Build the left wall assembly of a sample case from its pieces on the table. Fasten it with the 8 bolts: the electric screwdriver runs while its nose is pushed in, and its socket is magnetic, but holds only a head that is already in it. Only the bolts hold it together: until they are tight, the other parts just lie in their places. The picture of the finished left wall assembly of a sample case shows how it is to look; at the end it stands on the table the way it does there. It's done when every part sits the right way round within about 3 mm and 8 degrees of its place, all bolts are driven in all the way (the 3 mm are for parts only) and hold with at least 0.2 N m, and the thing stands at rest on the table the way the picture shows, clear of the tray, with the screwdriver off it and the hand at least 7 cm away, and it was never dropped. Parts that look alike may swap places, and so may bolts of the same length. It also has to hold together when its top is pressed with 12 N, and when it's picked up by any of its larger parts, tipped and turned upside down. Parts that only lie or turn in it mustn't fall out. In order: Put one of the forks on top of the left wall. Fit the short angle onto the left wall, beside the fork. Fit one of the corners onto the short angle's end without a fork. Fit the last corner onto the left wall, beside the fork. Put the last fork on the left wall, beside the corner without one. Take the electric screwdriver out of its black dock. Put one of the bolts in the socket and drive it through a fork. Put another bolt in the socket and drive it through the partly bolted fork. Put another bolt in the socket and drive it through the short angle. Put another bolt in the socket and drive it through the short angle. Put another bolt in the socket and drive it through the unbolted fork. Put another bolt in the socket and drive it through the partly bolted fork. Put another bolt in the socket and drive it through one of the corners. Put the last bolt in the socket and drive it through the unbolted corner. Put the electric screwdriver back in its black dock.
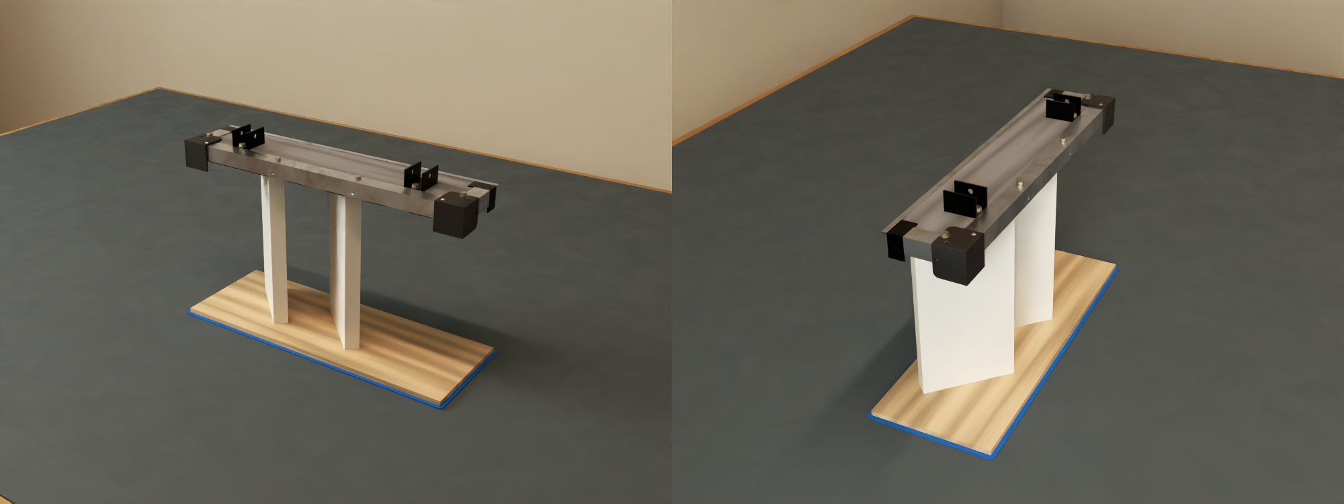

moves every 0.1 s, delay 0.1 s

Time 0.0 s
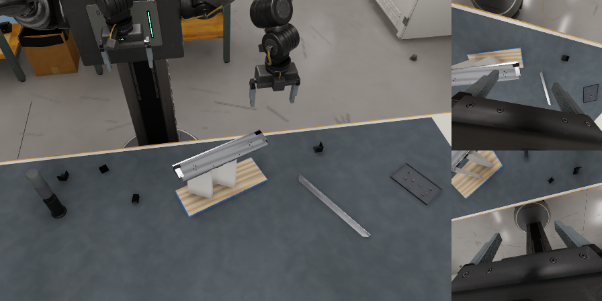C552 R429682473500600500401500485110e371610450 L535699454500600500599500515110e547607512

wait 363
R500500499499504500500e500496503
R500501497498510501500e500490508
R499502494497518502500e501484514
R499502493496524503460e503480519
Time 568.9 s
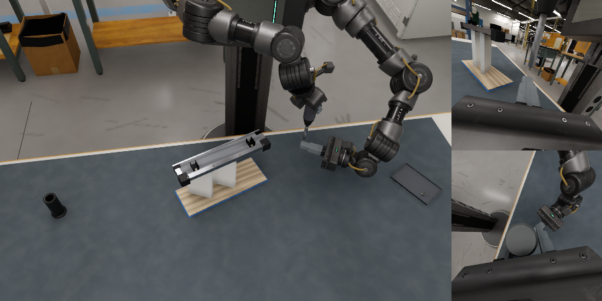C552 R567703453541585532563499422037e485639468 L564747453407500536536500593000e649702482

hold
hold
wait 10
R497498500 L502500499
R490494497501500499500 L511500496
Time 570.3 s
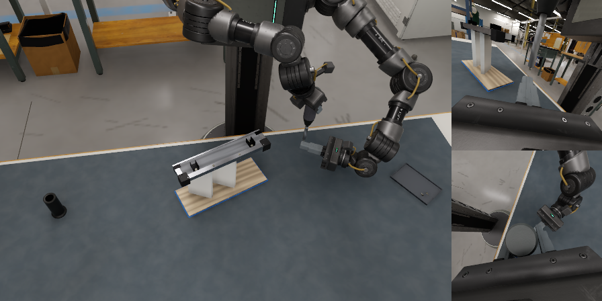C552 R567703453541585532563499422037e485639468 L564747453407500536536500593000e649702482

R482489494501501498500 L520500491502498500500
R474484490502501496500 L525502484508494497500
R468481488503502496500 L524504477514490493500
R460478486504502496500 L525505470520485490500
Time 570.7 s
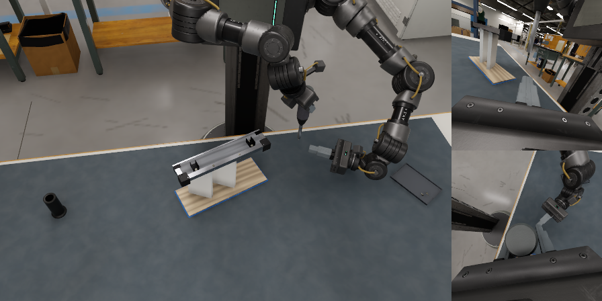C552 R559698450545583534562498422037e478638466 L572748448405500531531492595000e650700482

R456476485503502496500 L525506465524482488514
R455476484503503496500 L526509463526481487500
R454477483503504497500 L526510461526480487500
R453480482503505499500 L526510462527479487500
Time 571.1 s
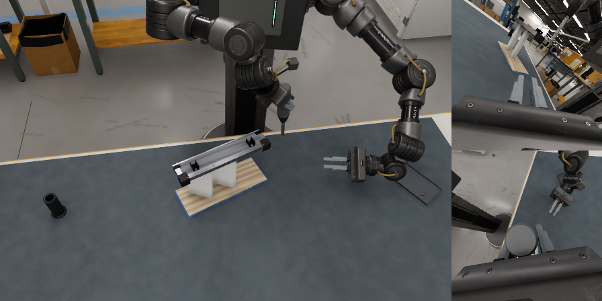C552 R542689444550579535559499419037e461635465 L583751434401510508503457590014e653702486

R453482481503507501500 L527509462527479487500
R453484481502508502500 L528509465527479488500
R451486480502509503500 L530508466527478489500
R450490479501510504500 L531508468527477491500
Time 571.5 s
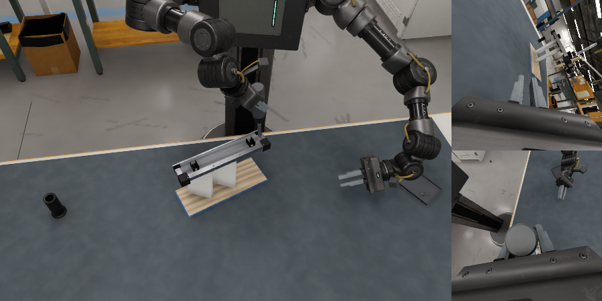C552 R522683436553578533550502414037e449630467 L594755418405528486470429564014e654702487

R450493479500511504500e476485510 L531507470527476494500
R449494478498512504500 L531508473526474497500
R448495479497512504500 L531507477525474498500
R450498481496512504500 L531506480524473500500
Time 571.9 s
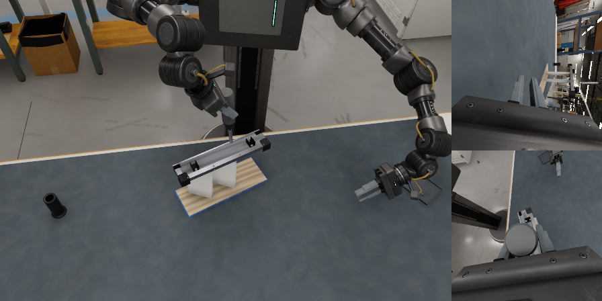C552 R501680426553581524536504407037e439624471 L607758406415543469450415519014e654701487

R453499483496512503500 L531505481523472502500
R459500485496511503500 L531505483522471504500
R468501488497508502500 L530504486520470506500
R479504491498506502500 L530504489518469507500
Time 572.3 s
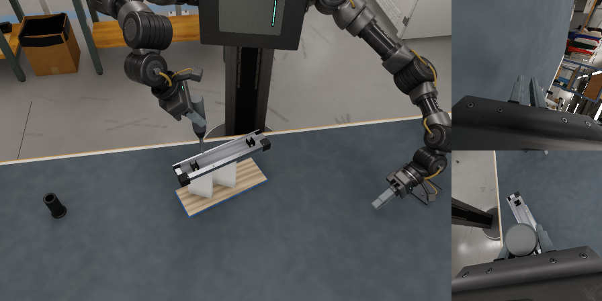C552 R483680419552585511520500402037e428624474 L620760399429553454456415471014e655702489

R487508493498504501500 L530504492517469508500
R494512497 L530502493517468508500
R497513499 L530502494516468509500
R499508501 L529502495516468509500
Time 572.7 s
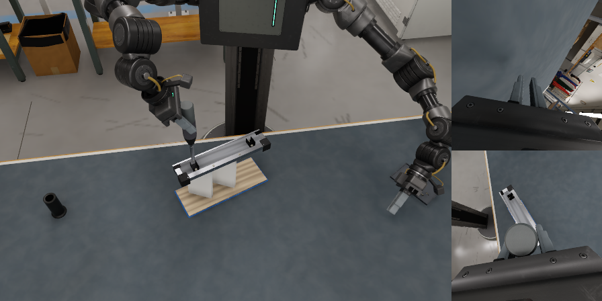C552 R478685417552585507516498401037e424626475 L632762395447559439486423437014e658706497

L529503495515469509500
L529502497515468509500
L528503499515468509500
L527503501515468509500
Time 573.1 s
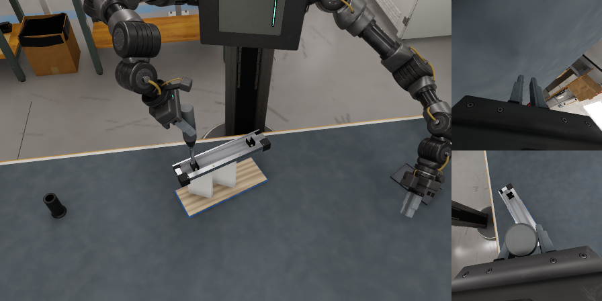C552 R478686417552585507516498401037e423628475 L644763394467568434527440425014e659709501

L525503503515468509500
L523501504514468509500
L522500505514467509500
L521500508514467510500
